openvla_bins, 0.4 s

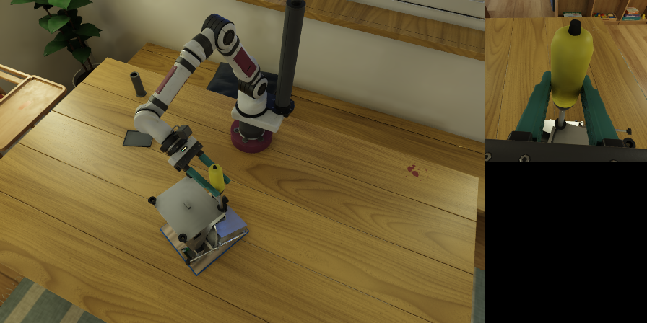R -56 61 820, 73 68 11, -58 69 -44, 33. Camera 1054, -1 -56 -83

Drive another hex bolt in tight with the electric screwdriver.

128 130 130 128 128 128 0
